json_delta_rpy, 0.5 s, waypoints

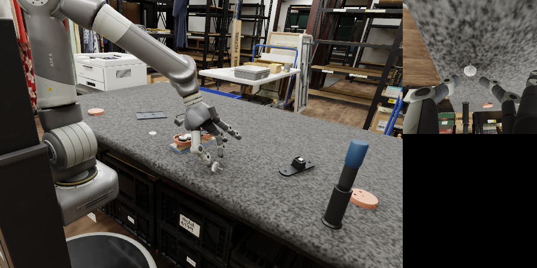R 355 -316 57, 8 -46 -88, 100 4 7, 43, tips 0 -34 176, 30 125 157, 0 32 178, -30 125 157. Base. Camera -236 -680 427, 75 53 -40, 60 -80 7

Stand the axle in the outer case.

{"arm": {"position": {"x": 2.1, "y": -0.9, "z": -34.2}, "rotation": {"roll": -0.4, "pitch": 0.3, "yaw": -0.1}, "grip": 0.29, "thumb": {"thumb_x": 0.0, "thumb_y": -0.4, "thumb_z": 0.1}, "index": {"index_x": 0.0, "index_y": 0.3, "index_z": -0.3}, "middle": {"middle_x": 0.0, "middle_y": 0.4, "middle_z": 0.1}, "ring": {"ring_x": 0.0, "ring_y": 0.3, "ring_z": -0.3}}}
